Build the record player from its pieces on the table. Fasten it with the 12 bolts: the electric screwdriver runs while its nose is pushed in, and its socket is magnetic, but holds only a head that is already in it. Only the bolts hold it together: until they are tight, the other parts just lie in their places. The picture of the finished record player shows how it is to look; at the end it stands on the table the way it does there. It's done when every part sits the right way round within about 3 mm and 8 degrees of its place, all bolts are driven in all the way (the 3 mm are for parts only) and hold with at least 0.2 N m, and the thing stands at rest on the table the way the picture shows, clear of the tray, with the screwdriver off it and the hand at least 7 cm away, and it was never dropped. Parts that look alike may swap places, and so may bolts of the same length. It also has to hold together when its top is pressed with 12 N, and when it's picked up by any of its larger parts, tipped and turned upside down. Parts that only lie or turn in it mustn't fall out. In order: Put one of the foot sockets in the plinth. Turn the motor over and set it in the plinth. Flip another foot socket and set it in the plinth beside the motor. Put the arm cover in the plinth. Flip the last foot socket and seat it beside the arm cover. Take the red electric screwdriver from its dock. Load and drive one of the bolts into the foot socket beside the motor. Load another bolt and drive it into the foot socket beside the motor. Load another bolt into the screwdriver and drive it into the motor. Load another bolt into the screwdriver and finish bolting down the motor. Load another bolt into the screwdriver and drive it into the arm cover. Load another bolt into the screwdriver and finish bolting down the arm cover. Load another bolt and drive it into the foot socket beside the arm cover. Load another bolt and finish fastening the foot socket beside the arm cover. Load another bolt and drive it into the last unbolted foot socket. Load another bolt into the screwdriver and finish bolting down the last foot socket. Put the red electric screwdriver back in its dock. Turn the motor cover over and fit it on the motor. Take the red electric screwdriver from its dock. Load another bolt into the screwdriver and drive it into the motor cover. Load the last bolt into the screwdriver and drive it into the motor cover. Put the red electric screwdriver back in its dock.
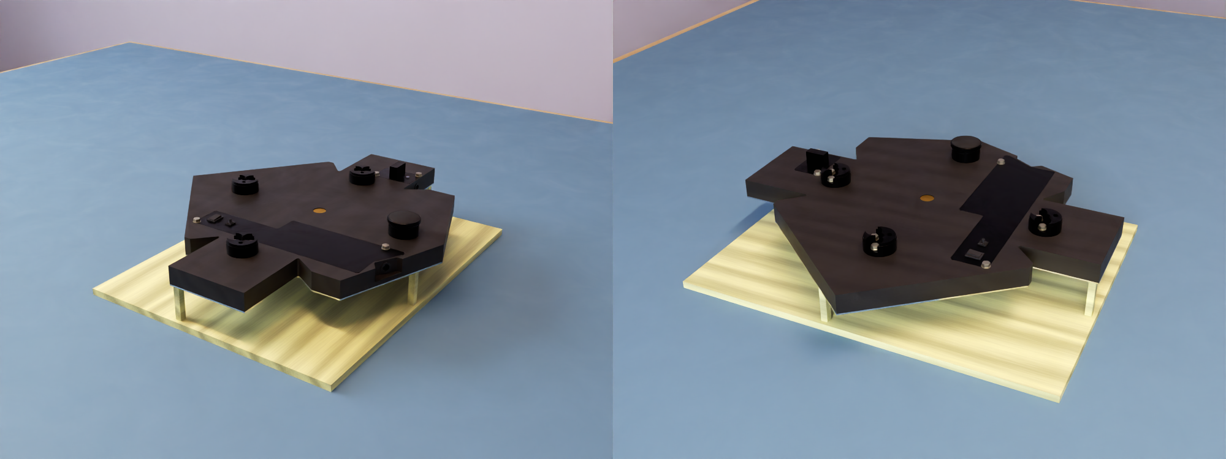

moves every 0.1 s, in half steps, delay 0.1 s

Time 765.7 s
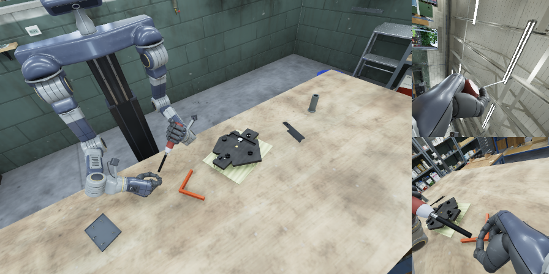C543 R425670378538552576583518447000t518538606i519551607m507545562r490543556l478542551e342655416 L441619402441422479440526576000t536437602i520465572m505466571r491469565l478470563e412652493

R503494504
hold
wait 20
R500496502
R503494504
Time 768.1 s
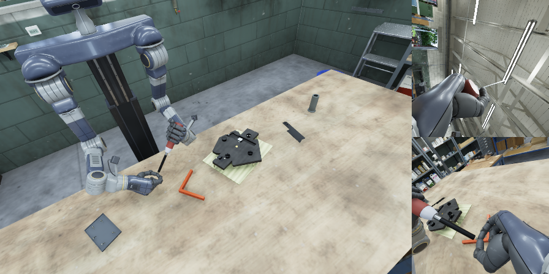C543 R425669378538552576583518446000t518538606i519551607m507545562r490543556l478542551e342655416 L442619402441422479440526576000t536437602i520465572m505466571r491469565l478470563e412652493

hold
Li501490486
R498498502 Lm501488488
hold
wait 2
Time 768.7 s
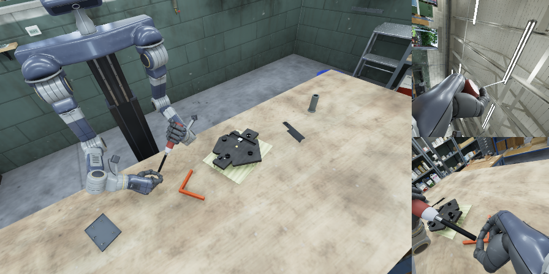C543 R425668378538552576583518446000t518538606i519551607m507545562r490543556l478542551e342655416 L442619402441422479440526576000t536437602i520465572m505466571r491469565l478470563e412652493

Lm500488488
hold
Li502491485
hold
hold
Lm499488488
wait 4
R499500504 Ll499491485
hold
hold
Ll500491485
hold
L498498502498500500500
hold
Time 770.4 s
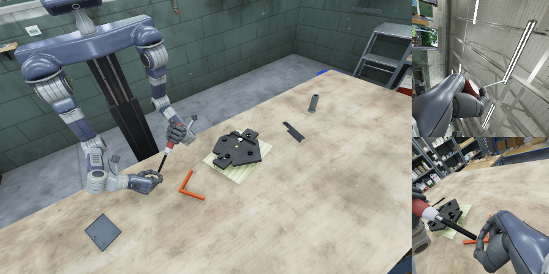C543 R425668379538552576583518446000t518538606i519551607m507545562r490543556l478542551e342655417 L442619402441422479440526576000t536437602i520465572m505466571r491469565l478470563e412652493

hold
Lm500488488
hold
Ll501490485
hold
Ri501497498
hold
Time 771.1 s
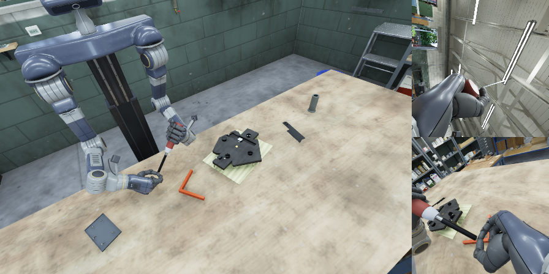C543 R425668379538552576583518446000t518538606i519551607m507545562r490543556l478542551e342655417 L442619402441422480440526576000t536437602i520465572m505466571r491469565l479470563e412652493

hold
hold
hold
Ll500491485
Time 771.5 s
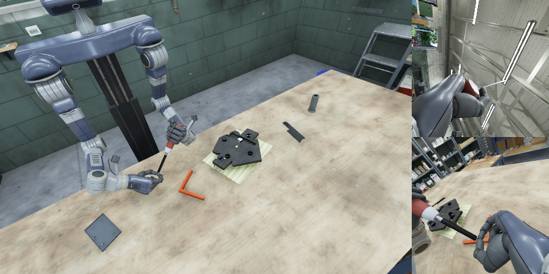C543 R425668379538552576583518446000t518539606i520551607m507545562r490543556l478542551e342655417 L442619402441422480440526576000t536437602i520465572m505466571r491469565l479470563e412652493

R498498502
hold
hold
R496500501
hold
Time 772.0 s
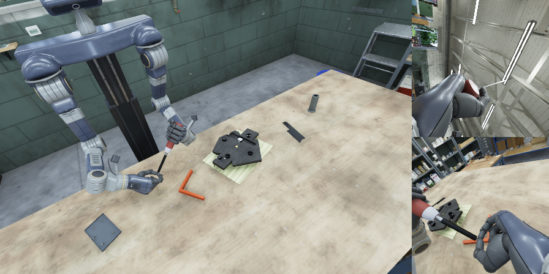C543 R425668379538552576583518447000t518539606i520551607m507545562r490543556l478542551e342655417 L442619402441422480440526576000t536437602i520465572m505466571r491469565l478470563e412652493

R498498502
R500498502
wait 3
Li501491484
Lr498487488
hold
hold
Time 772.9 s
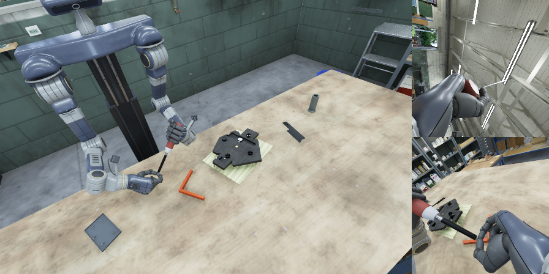C543 R425668379538552576583518447000t518539606i520551607m507545562r490543556l478542551e342655417 L442619402441422480440526576000t536437602i519465572m506466571r491469565l478470563e412652493

hold
hold
hold
Li502491485m501488487
Ll500491485
R500498500
hold
hold
Lm500488488r499487488
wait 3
Lm499488488
hold
hold
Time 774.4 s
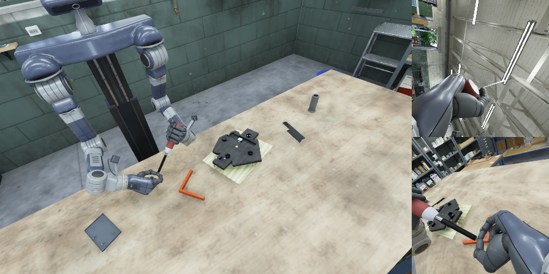C543 R425668378538552576583518446000t518539606i520551607m507545562r490543556l478542551e342655417 L442619402441422480440526576000t536437602i520465572m505466571r491469565l478470563e412652493

Rt501505498
hold
hold
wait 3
R501496504
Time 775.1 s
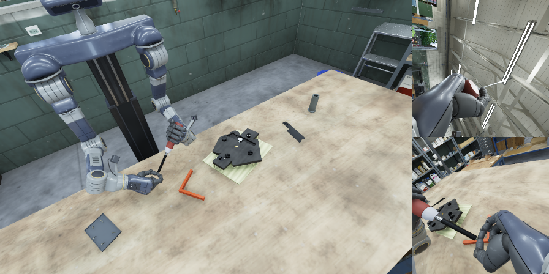C543 R425668378538552576583518446000t518539606i520552607m507545562r490543556l478542551e342655417 L442619402441422480440526576000t536437602i520465572m505466571r491469565l478470563e412652493

R503496504
R503496504
Lm500488488
hold
hold
